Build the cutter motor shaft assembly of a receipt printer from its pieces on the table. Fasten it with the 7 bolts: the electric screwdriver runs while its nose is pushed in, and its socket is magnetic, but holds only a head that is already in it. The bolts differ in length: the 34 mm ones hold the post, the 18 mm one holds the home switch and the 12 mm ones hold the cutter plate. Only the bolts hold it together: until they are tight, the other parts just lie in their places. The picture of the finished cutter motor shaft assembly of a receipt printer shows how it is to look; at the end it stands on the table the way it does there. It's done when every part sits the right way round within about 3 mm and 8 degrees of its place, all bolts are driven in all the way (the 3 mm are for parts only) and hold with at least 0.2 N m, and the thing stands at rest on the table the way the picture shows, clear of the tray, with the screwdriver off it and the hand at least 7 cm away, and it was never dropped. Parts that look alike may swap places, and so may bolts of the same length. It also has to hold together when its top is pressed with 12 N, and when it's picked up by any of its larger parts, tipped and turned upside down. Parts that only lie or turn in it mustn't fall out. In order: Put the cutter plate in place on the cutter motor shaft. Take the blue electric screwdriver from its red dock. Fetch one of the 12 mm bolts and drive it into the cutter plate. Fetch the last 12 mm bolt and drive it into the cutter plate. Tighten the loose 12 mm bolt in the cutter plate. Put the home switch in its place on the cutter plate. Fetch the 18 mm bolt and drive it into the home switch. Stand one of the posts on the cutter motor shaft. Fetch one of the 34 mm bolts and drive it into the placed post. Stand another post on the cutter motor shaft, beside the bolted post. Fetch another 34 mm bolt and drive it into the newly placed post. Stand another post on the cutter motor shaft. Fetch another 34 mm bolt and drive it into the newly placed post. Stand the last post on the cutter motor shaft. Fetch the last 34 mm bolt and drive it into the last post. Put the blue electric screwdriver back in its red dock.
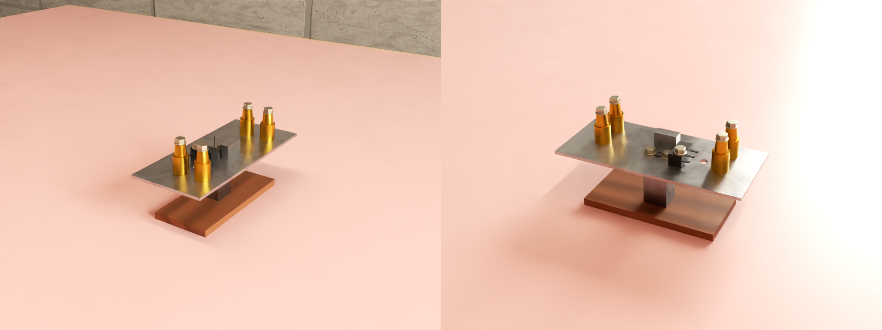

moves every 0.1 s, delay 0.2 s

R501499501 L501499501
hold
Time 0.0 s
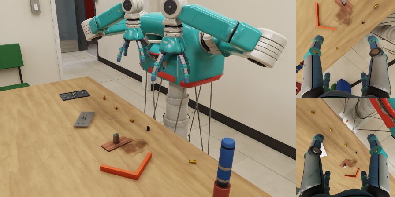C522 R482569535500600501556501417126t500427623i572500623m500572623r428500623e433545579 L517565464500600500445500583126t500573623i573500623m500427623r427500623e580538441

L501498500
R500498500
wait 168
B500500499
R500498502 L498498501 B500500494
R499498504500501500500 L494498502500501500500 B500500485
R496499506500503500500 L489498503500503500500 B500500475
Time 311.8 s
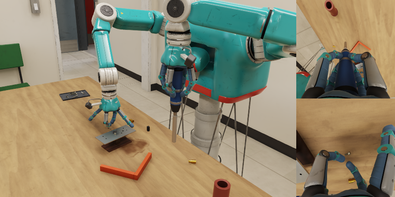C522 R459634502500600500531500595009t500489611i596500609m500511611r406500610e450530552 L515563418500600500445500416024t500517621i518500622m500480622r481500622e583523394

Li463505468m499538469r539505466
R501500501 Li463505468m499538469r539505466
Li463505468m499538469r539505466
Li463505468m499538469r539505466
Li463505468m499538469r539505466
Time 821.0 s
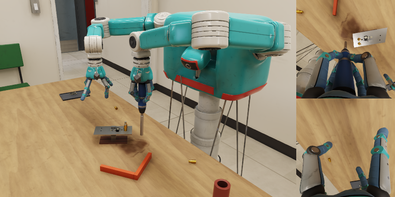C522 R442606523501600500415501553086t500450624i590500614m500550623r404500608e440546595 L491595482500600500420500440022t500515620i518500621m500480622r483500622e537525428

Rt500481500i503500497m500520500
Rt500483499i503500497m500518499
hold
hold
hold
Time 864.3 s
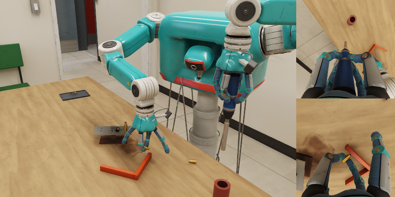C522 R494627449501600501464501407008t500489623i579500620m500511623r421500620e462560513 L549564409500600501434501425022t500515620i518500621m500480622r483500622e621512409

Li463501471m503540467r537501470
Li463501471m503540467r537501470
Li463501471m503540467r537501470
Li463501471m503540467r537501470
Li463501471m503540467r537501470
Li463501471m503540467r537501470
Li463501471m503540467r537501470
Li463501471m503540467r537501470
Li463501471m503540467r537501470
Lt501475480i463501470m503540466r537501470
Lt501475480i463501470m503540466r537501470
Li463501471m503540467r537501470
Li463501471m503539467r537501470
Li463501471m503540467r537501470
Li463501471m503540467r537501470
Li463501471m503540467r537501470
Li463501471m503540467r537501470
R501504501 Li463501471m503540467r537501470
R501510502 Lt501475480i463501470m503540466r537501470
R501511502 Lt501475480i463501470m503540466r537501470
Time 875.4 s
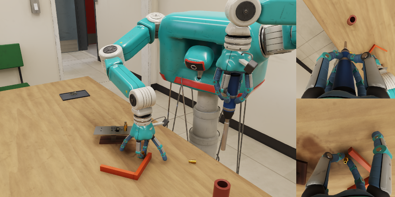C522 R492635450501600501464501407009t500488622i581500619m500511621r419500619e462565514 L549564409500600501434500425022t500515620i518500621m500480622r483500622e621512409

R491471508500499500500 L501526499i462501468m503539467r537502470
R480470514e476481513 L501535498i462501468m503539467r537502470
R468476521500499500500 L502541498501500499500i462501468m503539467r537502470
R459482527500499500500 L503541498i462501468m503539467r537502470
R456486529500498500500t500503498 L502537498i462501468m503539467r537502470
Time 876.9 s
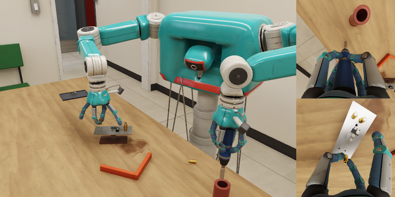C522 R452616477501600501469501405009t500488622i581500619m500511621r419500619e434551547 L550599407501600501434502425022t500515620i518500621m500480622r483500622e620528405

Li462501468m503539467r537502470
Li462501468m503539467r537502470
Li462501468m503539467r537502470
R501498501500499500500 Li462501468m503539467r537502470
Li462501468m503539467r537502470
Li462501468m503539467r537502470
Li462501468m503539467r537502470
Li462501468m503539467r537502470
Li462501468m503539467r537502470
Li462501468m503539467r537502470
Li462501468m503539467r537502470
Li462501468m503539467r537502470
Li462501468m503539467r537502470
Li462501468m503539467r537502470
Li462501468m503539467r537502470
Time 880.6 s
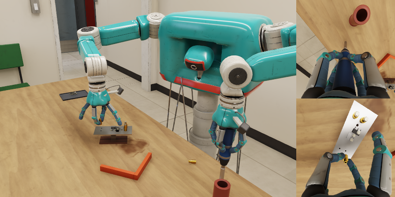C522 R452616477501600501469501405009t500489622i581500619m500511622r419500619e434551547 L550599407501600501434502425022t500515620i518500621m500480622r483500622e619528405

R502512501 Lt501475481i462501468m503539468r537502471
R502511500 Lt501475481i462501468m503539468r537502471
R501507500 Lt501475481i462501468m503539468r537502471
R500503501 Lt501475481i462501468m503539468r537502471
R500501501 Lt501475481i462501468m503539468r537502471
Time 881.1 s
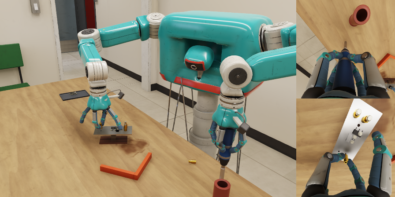C522 R452621477500600501469501405009t500489622i581500619m500511622r419500619e435554546 L550599407501600501434502425022t500515620i518500621m500480622r483500622e619528405

Lt501475481i462501468m503539468r537502471
Lt501475481i462501468m503539468r537502471
Lt501475481i462501468m503539468r537502471
R500498501t500503499 Lt501475481i462501468m503539468r537502471
R500499501 Lt501475481i462501468m503539468r537502471
Lt501475481i462501468m503539468r537502471
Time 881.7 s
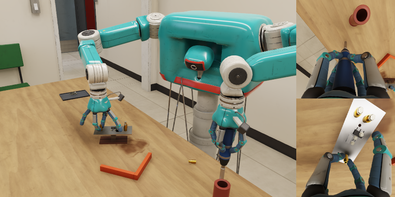C522 R452623477500600501469501405009t500489622i581500619m500511622r419500619e435555546 L550599407501600501434502425022t500515620i518500621m500480622r483500622e619528405

Rt500504498 Lt501475481i462501468m503539468r537502471
R501499500t500502499m500497499 Lt501475481i462501468m503539468r537502471
Rt500500499m500500501 Lt501475481i462501468m503539468r537502471
Rt500498500m500502500 Lt501475481i462501468m503539468r537502471
R500498501t500497500m500503499 Lt501475481i462501468m503539468r537502471
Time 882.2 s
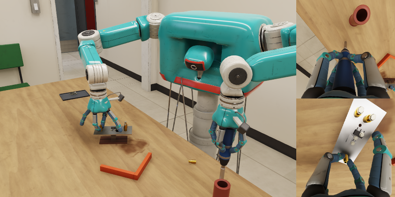C522 R452623477500600501469501405009t500489622i581500619m500511622r419500619e435555546 L550599407501600501434502425022t500515620i518500621m500480622r483500622e619528405

Rt500497500 Lt501475481i462501468m503539468r537502471
Ri501500499r499500499 Lt501475481i462501468m503539468r537502471
Ri508500496m500502501r492500495 Lt501475481i462501468m503539468r537502471
Rt500499501i512500493m500502501r491500494 Lt501475481i462501468m503539468r537502471
Rt500499501i511500493m500502501r491500494 Lt501475481i462501468m503539468r537502471
Rt500499501i508500494r491500494 Lt501475481i462501468m503539468r537502471
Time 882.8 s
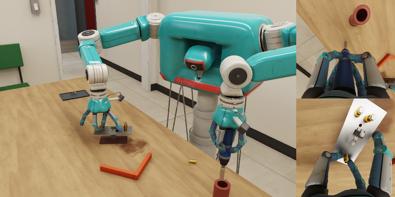C522 R452623477500600501469501405016t500485622i582500618m500514622r418500618e435555547 L550599407501600501434502425022t500515620i518500621m500480622r483500622e619528405

Rr493500495 Lt501475481i462501468m503539468r537502471
Rr494500496 Lt501475481i462501468m503539468r537502471
Ri503500498 Lt501475481i462501468m503539468r537502471
Lt501475481i462501468m503539468r537502471
Lt501475481i462501468m503539468r537502471
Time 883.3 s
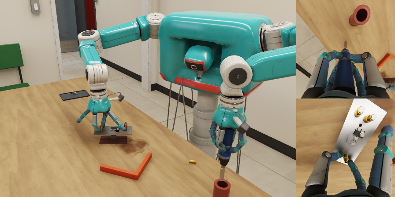C522 R452623477500600501469501405019t500484623i595500610m500516623r404500609e435555547 L550599407501600501434502425022t500515620i518500621m500480622r483500622e619528405

Ri502500498 Lt501475481i462501468m503539468r537502471
Lt501475481i462501468m503539468r537502471
Lt501475481i462501468m503539468r537502471
Lt501475481i462501468m503539468r537502471
Lt501475481i462501468m503539468r537502471
Lt501475481i462501468m503539468r537502471
Lt501475481i462501468m503539468r537502471
Lt501475481i462501468m503539468r537502471
Lt501475481i462501468m503539468r537502471
Lt501475481i462501468m503539468r537502471
Lt501475481i462501468m503539468r537502471
Lt501475481i462501468m503539468r537502471
Lt501475481i462501468m503539468r537502471
Lt501475481i462501468m503539468r537502471
Lt501475481i462501468m503539468r537502471
Lt501475481i462501468m503539468r537502471
Lt501475481i462501468m503539468r537502471
Lt501475481i462501468m503539468r537502471
Lt501475481i462501468m503539468r537502471
Lt501475481i462501468m503539468r537502471
Lt501475481i462501468m503539468r537501471
Lt501475481i462501468m503539468r537501471
Lt501475481i462501468m503539468r537501471
Lt501475481i462501468m503539468r537501471
Lt501475481i462501468m503539468r537501471
Lt501475481i462501468m503539468r537501471
Lt501475481i462501468m503539468r537501471
Lt501475481i462501467m503539468r537501471
Lt501475481i462501467m503539468r537501471
Lt501475481i462501468m503539468r537501471
Lt501475481i462501468m503539468r537501471
Lt501475481i462501468m503539468r537501471
Lt501475481i462501468m503539468r537501471
Lt501475481i462501468m503539468r537501471
Lt501475481i462501468m503539468r537501471
Lt501475481i462501468m503539468r537501471
Lt501475481i462501468m503539468r537501471
Lt501475481i462501468m503539468r537501471
Lt501475481i462501468m503539468r537501471
Lt501475481i462501468m503539468r537501471
Lt501475481i462501468m503539468r537501471
Lt501475481i462501468m503539468r537501471
Lt501475481i462501468m503539468r537501471
Lt501475481i462501468m503539468r537501471
R501495500 L501496501t501475481i462501468m503539468r537501471
R501489501 L500490501t501475481i462501468m503539468r537501471
R500482501 L500484500t501475481i462501468m503539468r537501471
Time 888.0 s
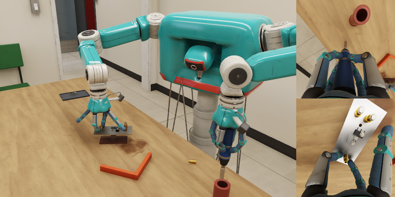C522 R452623477500600501469501405019t500484623i595500610m500516623r404500608e435555547 L550599407501600501434502425022t500515620i518500621m500480622r483500622e619528405

R500477501 L500483501t501475481i462501468m503539468r537501471
R501477501 L501488501t501475481i462501467m503539468r537501471
R501482501 L501493500t501475481i462501467m503539468r537501471
R501489501 Lt501475481i462501468m503539468r537501471
R500494501 Lt501475481i462501468m503539468r537501471
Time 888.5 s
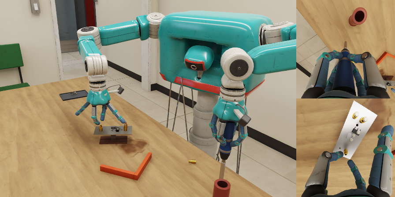C522 R452614477500600501469501405019t500484623i595500610m500516623r404500608e434551547 L550594407501600501434502425022t500515620i518500621m500480622r483500622e620526405

Lt501475481i462501468m503539468r537501471
Lt501475481i462501467m503539468r537501471
Lt501475481i462501467m503539468r537501471
Lt501475481i462501467m503539468r537501470
L500498501t501475481i462501467m503539468r537501470 B500500496
R498499506500501500500 L495498502500501500500t501475481i462501468m503539468r537501471 B500500485
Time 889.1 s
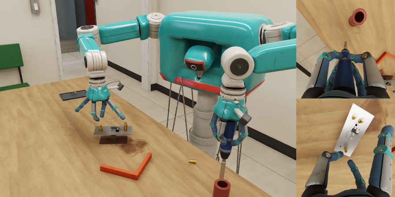C522 R452612477500600501469501405019t500484623i595500610m500516623r404500608e434549547 L550594407501600501434502425022t500515620i518500621m500480622r483500622e620526405

R494499515500503500500 L485498504500504500500t501475481i462501467m503539468r537501471 B500500468
R490499524500506500500 L476497507500506500500t501475481i462501467m503539468r537501471e474500499 B500499453
R489499527500506500500e493494526 L472497508500506500500t501475481i462501467m503539468r537501470 B500498442
R491498525500505500500 L474498509500505500500t501475481i462501467m503539468r537501470 B500496436
R494498520500504500500 L481497509499504500500t501475481i462501467m503539468r537501470 B500494434
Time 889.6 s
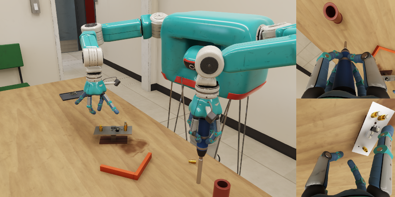C522 R445612496500600501453501412019t500484623i595500610m500516623r404500608e434549563 L530594411502600502423502437022t500515620i518500621m500480622r483500622e604526400

R497498514500503500500 L489497508t501475481i462501467m503539468r537501471 B500491437
R497499506500500500500 L497497505t501475481i462501467m503539468r537501471 B500488445
R498499497500498500500 L505498500500499500500t501475481i462501467m503539468r537501470 B500486454
R499498489500497500500 L512498496500497500500t501475481i462501467m503539468r537501470 B500484468
R499498482500495500500 L518498492500495500500t501475481i462501467m503539468r537501470 B500482484
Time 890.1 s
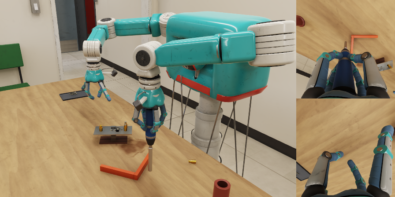C522 R439612531500600501431501428019t500484623i595500610m500516623r404500608e447547601 L497594426502600500408502461022t500515620i518500621m500480622r483500622e563527396

R500498478500494500500 L521497490501494500500t501475481i462501467m503539468r537502470
R501498480500495500500 L520497491501494501500t501475481i462501467m503539468r537502470
R501498487500497500500 L513498495t501475481i462501467m503539468r537502470
R501499494 L506498498500499500500t501475481i462501467m503539468r537502470
R500499498500499501500 L503497500500499499500t501475481i462501467m503539468r537502470
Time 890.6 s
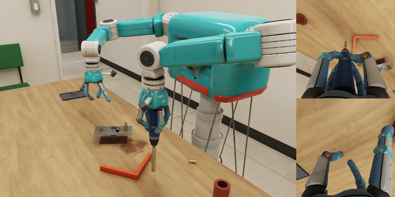C522 R438612526501600501434501424019t500484623i595500610m500516623r404500608e450548598 L502594424501600501410502456022t500515620i518500621m500480622r483500622e564526392

L502497500t501475481i462501467m503539468r537502470
R502498500 Lt501475481i462501467m503539468r537502470
L502498500t501475481i462501467m503539468r537502470
R501498499 Lt501475481i462501467m503539468r537502470
Lt501475481i462501467m503539468r537502470
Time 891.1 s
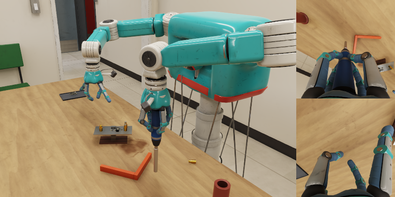C522 R439612525500600501435501424019t500484623i595500610m500516623r404500608e450549597 L503594424502600501411502455022t500515620i518500621m500480622r483500622e566526392

R501499501 Lt501475481i462501467m503539468r537502470 B500500500
Rt500496502m500504502 Lt501475481i462501467m503539468r537502470
Rt500482505m500519505 Lt501475481i462501467m503539468r537502470
R501498499t500464505m500539505 L501497500t501475481i462501467m503539468r537502470
R500499498t500454500m500549500 L501498499t501475481i462501467m503539468r537502470
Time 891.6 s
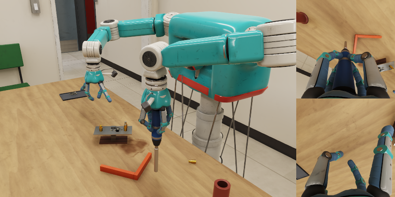C522 R439612526500600501435501424022t500482624i595500610m500518624r404500608e451549597 L503594424502600501410502456022t500515620i518500621m500480622r483500622e566526392

Rt500460495m500542495 Lt501475481i462501467m503539468r537502470
Rm500525494 Lt501475481i462501467m503539468r537502470
Rt500489496 Lt501475481i462501467m503539468r537502470
Lt501475481i462501467m503539468r537502470
Lt501475481i462501467m503539468r537502470
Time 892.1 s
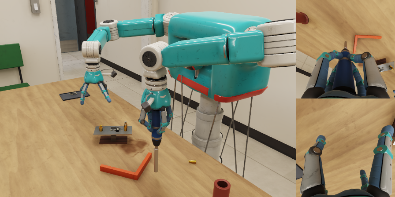C522 R439612525500600501435501424126t500429624i595500610m500570624r404500608e450549597 L503594424502600501410503456022t500515620i518500621m500480622r483500622e566526392

R501498502 Lt501475481i462501467m503539468r537502470
Rm500501500 L500497501t501475481i462501467m503539468r537502470
Lt501475481i462501467m503539468r537502470
R501499501 L500498501t501475481i462501467m503539468r537502470
Lt501475481i462501467m503539468r537502470
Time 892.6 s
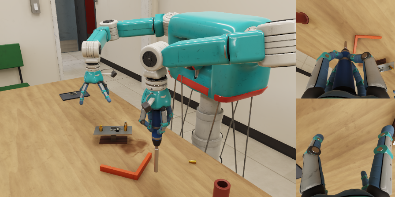C522 R439612525500600501435501424126t500427623i595500610m500573623r404500608e450549597 L503594423502600501411502455022t500515620i518500621m500480622r483500622e566526392

Lt501475481i462501467m503539468r537502470
Lt501475481i462501467m503539468r537502470
Lt501475481i462501467m503539468r537502470
R499499502t500507500i501500499m500494500 L499496502t501475481i462501467m503539468r537502470
R495499508500498500500t500513500m500488500 L495493508502500500500t501475481i462501467m503539468r537502470
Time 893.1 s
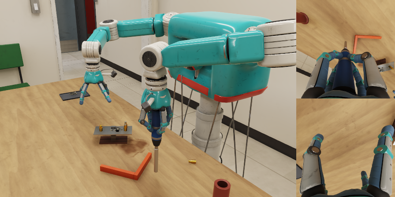C522 R439612525500600501435501424126t500427623i595500610m500573623r404500608e450549597 L503594423502600501411503455022t500515620i518500621m500480622r483500622e566526392

R490500516500496500500t500512500m500489500 L489489516504500500500t501475481i462501467m503539468r537502470
R485502525500494500500t500510500m500490500 L482485525506500499500t501475481i462501467m503539468r537502470
R481503532500492500500t500507500m500489500 L477481532508500499500t501475481i462501467m503539468r537502470
R477504537500491500500t500505500m500489500 L473478536509500499500t501475481i462501467m503539468r537502470
R475504540500490500500t500505500m500489500 L471477537509500499500t501475481i462501467m503539468r537502470
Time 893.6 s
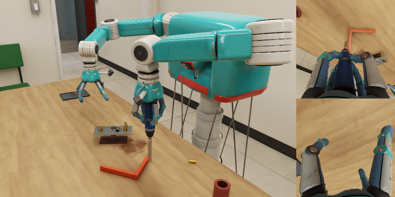C522 R433613534500600501441501420104t500442623i595500610m500560624r404500608e451548602 L497589432503600508411507456022t500515620i518500621m500480622r483500622e560526394

R474503540500490500500t500505500m500489500 L471477536509500499500t501475481i462501467m503539468r537502470
R475503540500490500500t500507500m500489497 L473477535509500499500t501475481i462501467m503539468r537502470
R476504540500490500500t500508500m500489494 L475478536510500499500t501475481i462501467m503539468r537502470
R477504540500490500500t500508500m500488490e507495518 L475478537510500499500t501475481i462501467m503539468r537502470
R476505541500490500500t500507498m500488490 L472477538509500499500t501475481i462501467m503539468r537502470
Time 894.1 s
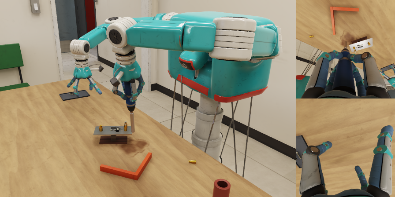C522 R419616555501600501457501410079t500450623i595500610m500543622r404500608e454547616 L481578452506596526411517458022t500515620i518500621m500480622r483500622e544525403

R474505541500490500500t500507496m500489493 L470477539509500499500t501475481i462501467m503539468r537502470
R474504541500490500500t500509492m500489496 L470478539510500499500t501475481i462501467m503539468r537502470
R474503540500490501500t500512490m500490499 L472478536509500500500t501475481i462501467m503539468r537502470
R474504540500489501500t500512492m500487500 L477480531508500500500t501475481i462501467m503539468r537502470
R475505540500490500500t500509495m500488500 L484483524506500500500t501475481i462501467m503539468r537502470
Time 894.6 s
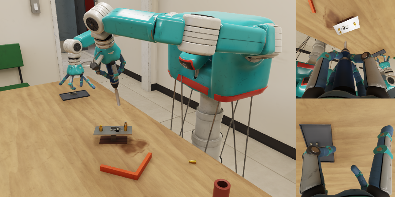C522 R405619577501600500474501403049t500463618i595500610m500526611r404500608e458547624 L465567473509590543411527462022t500515620i518500621m500480622r483500622e528525419

R476505538500490500500t500506498m500489499 L490488516504500500500t501475481i462501467m503539468r537502470
R478507535500491500500t500505499m500494499 L494492510503500500500t501475481i462501467m503539468r537502470
R482508529501492500500t500505500m500496500 L498496505t501475481i462501467m503539468r537502470
R487507522501494501500t500507500 Lt501475481i462501467m503539468r537502470
R493507512500497501500t500513500m500499500 Lt501475481i462501467m503539468r537502470
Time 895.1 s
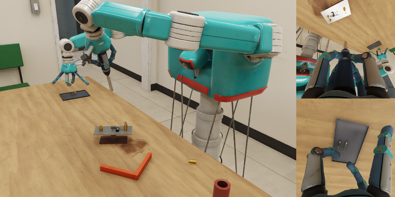C522 R392623597501600500492500400023t500476611i594500610m500512611r404500608e458550623 L458561483509586551411530465022t500515620i518500621m500480622r483500622e521525431

R497506505t500504498i501500499m500494496r501500501 Lt501475481i462501467m503539468r537502470
R499503502t500509494i499500501m500485488r503500502 Lt501475481i462501467m503539468r537502470
Rt500512489i496500503m500479480r505500505 Lt501475481i462501467m503539468r537502470
Rt500511492i494500504m500484486r505500504 Lt501475481i462501467m503539468r537502470
R502498500500499500500t500506497i494500505m500494496r505500504 L501497500t501475481i462501467m503539468r537502470
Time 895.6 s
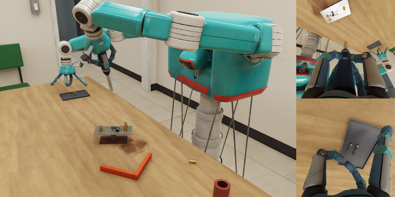C522 R389627602501600500496500400002t500487608i594500611m500503605r406500610e457554620 L458561483509586551411530465022t500515620i518500621m500480622r483500622e521525432

Rt500503499i494500504m500497499r505500504 Lt501475481i462501467m503539468r537502470
Rt500499505i507500494m500511508r495500496 Lt501475481i462501467m503539468r537502470
Ri508500494 Lt501475481i462501467m503539468r537502470
Ri509500493 Lt501475481i462501467m503539468r537502470
Rr497500497 Lt501475481i462501467m503539468r537502470
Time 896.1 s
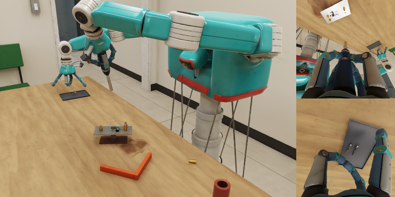C522 R389627602501600500497500400000t500490609i589500614m500503607r409500613e457554620 L458561483509586551411530465022t500515620i518500621m500480622r483500622e521525432

Lt501475481i462501467m503539468r537502470
Rr499500499 Lt501475481i462501467m503539468r537502470
Lt501475481i462501467m503539468r537502470
Rr498500498 Lt501475481i462501467m503539468r537502470
Rr497500497 Lt501475481i462501467m503539468r537502470
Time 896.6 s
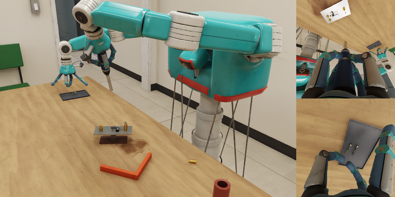C522 R389627602501600500497500400008t500489611i596500608m500511611r406500611e457554620 L458561483509586551411530465022t500515620i518500621m500480622r483500622e521525432

Lt501475481i462501467m503539468r537502470
Lt501475481i462501467m503539468r537502470
Rr498500498 Lt501475481i462501467m503539468r537502470
Lt501475481i462501467m503539468r537502470
Lt501475481i462501467m503539468r537502470
Lt501475481i462501467m503539468r537502470
Lt501475481i462501467m503539468r537502470
Rr498500498 Lt501475481i462501467m503539468r537502470
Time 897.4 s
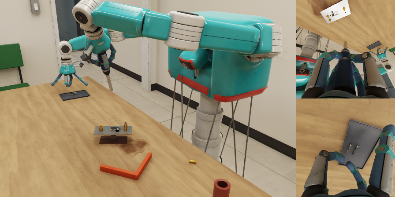C522 R389626602501600500497500400008t500489611i596500608m500511611r407500611e457554620 L458561483509586551411530465022t500515620i518500621m500480622r483500622e521525432

Lt501475481i462501467m503539468r537502470
Lt501475481i462501467m503539468r537502470
Rr498500498 Lt501475481i462501467m503539468r537502470
Lt501475481i462501467m503539468r537502470
Rr498500498 Lt501475481i462501467m503539468r537502470
Rr496500496 Lt501475481i462501467m503539468r537502470
Lt501475481i462501467m503539468r537502470
Lt501475481i462501467m503539468r537502470
Lt501475481i462501467m503539468r537502470
Lt501475481i462501467m503539468r537502470
Lt501475481i462501467m503539468r537502470
Lt501475481i462501467m503539468r537502470
Lt501475481i462501467m503539468r537502470
Lt501475481i462501467m503539468r537502470
Lt501475481i462501467m503539468r537502470
Lt501475481i462501467m503539468r537502470
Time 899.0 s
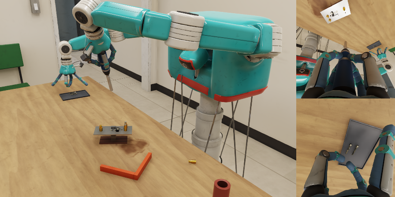C522 R389626602501600500497500400008t500489611i596500608m500511611r408500612e457554620 L458561483509586551411530465022t500515620i518500621m500480622r483500622e521525432

Lt501475481i462501467m503539468r537502470
Lt501475481i462501467m503539468r537502470
Lt501475481i462501467m503539468r537502470
Lt501475481i462501467m503539468r537502471
Lt501475481i462501467m503539468r537502471
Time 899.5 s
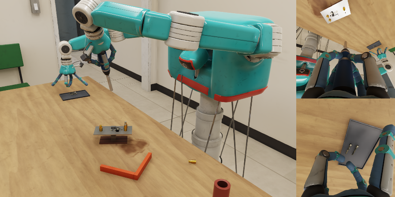C522 R389626602501600500497500400008t500489611i596500608m500511611r408500612e457554620 L458561483509586551411530465022t500515620i518500621m500480622r483500622e521525432

Lt501475481i462501467m503539468r537502470
Lt501475481i462501467m503539468r537502470
Lt501475481i462501467m503539468r537502470
Lt501475481i462501466m503539468r537502470
Lt501475481i462501466m503539468r537502470
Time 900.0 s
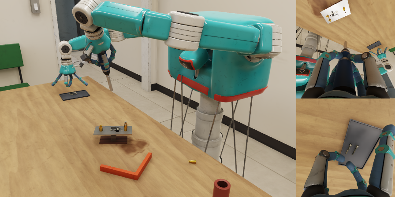C522 R389626602501600500497500400008t500489611i596500608m500511611r408500612e457554620 L458561483509586551411530465022t500515620i518500621m500480622r483500622e521525432

Lt501475481i462501466m503539468r537502470
R502501500500501500500t500499500m500501500 Lt501475481i462501467m503539468r537502470
R505508501500502500500 Lt501475481i462501467m503539468r537502470
R508516501500502500500 Lt501475481i462501467m503539468r537502470
R509521501500502501500e502506504 Lt501475481i462501467m503539468r537502470
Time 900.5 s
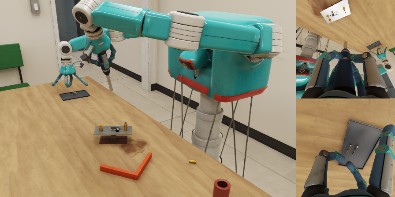C522 R389627602501600500496500400009t500489611i596500608m500511611r408500612e457554620 L458561483509586551411530465022t500515620i518500621m500480622r483500622e521525432

R508520500500502501500 Lt501475481i462501467m503539468r537502470
R505514501500502500500 Lt501475481i462501467m503539468r537502470
R503507501 Lt501475481i462501467m503539468r537502470
R501502500 Lt501475481i462501467m503539468r537502470
Lt501475481i462501467m503539468r537502470
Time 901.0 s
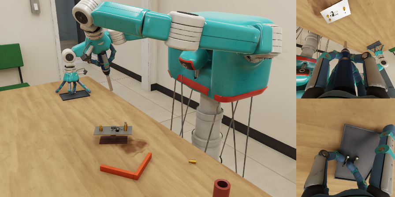C522 R392637602501600501492501400010t500488611i596500608m500512611r408500612e458557621 L458561483509586551411530465022t500515620i518500621m500480622r483500622e521525432

R501500500 Lt501475481i462501467m503539468r537502470
Lt501475481i462501467m503539468r537502470
Rt500499501 Lt501475481i462501467m503539468r537502470
Lt501475481i462501467m503539468r537502470
Rt500499502 Lt501475481i462501467m503539468r537502470
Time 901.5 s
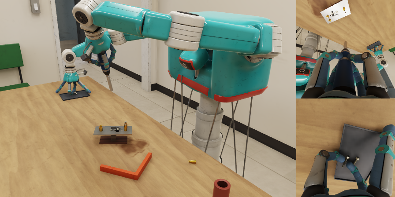C522 R393637602501600500492501400009t500489610i596500608m500511611r408500612e458558621 L458561483509586551411530465022t500515620i518500621m500480622r483500622e521525432

R501501501 Lt501475481i462501467m503539468r537502470
Rm500501501 Lt501475481i462501467m503539468r537502470
Lt501475481i462501467m503539468r537502470
Lt501475481i462501467m503539468r537502470
Rt500498502 Lt501475481i462501467m503539468r537502470
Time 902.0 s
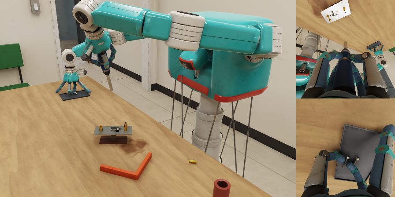C522 R393637602500600501492501400009t500489611i596500608m500511611r408500612e458558621 L458561483509586551411530465022t500515620i518500621m500480622r483500622e521525432

Lt501475481i462501467m503539468r537502470
Lt501475481i462501467m503539468r537502470
Lt501475481i462501467m503539468r537502470
Rt500504501m500496500 Lt501475481i462501467m503539468r537502470
Rm500495500 Lt501475481i462501467m503539468r537502470
